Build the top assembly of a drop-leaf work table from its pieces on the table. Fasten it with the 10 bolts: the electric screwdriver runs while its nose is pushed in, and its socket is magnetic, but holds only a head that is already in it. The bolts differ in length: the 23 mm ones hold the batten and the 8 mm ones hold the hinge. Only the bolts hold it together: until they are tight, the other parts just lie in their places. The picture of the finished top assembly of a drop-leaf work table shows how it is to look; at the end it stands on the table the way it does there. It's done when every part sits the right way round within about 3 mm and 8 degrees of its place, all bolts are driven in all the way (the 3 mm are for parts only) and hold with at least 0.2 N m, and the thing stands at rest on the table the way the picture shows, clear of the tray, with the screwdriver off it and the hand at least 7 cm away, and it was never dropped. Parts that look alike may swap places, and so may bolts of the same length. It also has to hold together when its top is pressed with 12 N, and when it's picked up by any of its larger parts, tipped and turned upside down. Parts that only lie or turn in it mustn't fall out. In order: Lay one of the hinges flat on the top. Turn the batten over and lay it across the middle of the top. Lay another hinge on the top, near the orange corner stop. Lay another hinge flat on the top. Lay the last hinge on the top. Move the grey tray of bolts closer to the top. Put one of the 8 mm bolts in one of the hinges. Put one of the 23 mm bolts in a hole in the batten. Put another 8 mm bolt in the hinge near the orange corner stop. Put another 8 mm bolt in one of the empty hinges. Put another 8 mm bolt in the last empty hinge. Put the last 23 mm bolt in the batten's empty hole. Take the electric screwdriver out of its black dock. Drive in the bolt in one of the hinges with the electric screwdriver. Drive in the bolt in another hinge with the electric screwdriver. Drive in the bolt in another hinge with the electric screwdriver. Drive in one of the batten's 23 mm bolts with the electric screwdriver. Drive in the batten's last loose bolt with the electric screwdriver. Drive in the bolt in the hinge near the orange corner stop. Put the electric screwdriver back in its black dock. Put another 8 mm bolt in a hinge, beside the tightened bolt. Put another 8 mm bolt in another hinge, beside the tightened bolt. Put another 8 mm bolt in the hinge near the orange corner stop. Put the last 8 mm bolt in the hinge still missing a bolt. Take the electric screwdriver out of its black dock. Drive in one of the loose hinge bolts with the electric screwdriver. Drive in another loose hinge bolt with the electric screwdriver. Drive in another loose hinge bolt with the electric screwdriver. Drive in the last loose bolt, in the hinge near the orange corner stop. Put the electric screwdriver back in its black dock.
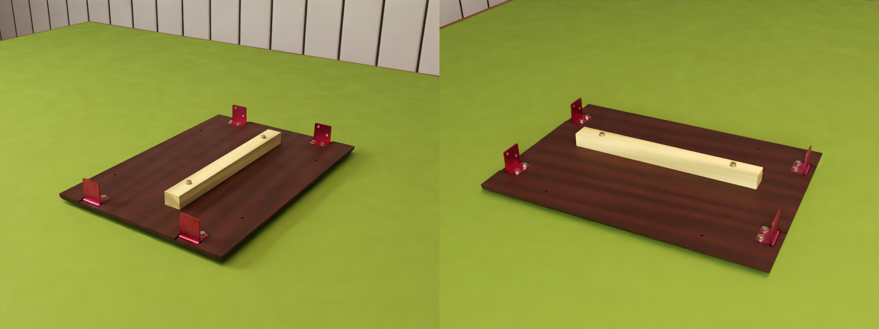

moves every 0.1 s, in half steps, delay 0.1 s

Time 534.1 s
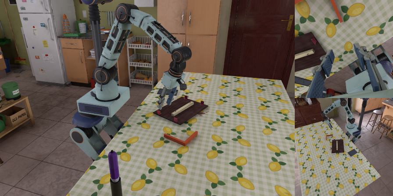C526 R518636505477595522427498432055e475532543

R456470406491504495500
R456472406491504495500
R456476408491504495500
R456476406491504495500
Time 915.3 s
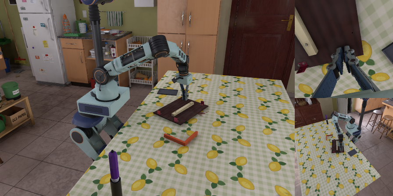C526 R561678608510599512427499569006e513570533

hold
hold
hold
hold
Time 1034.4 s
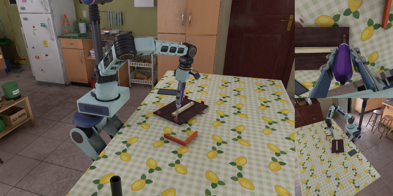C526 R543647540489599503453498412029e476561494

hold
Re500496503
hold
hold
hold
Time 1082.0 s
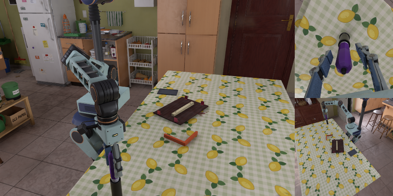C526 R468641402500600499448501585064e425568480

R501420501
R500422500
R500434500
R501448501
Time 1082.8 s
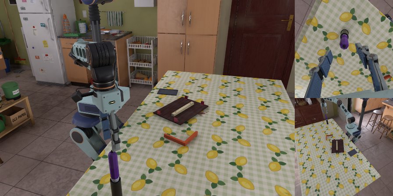C526 R468615402500600499448501585064e433564482

hold
hold
hold
hold
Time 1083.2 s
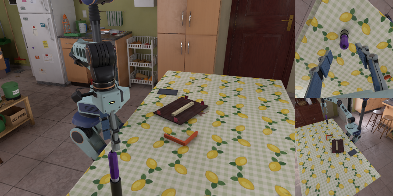C526 R468615402500600499448501585064e433564482

hold
hold
hold
hold
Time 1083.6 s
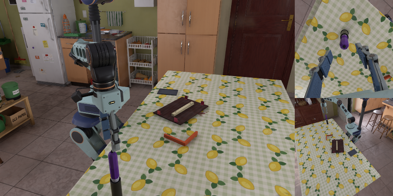C526 R468615402500600499448501585064e433564482

done
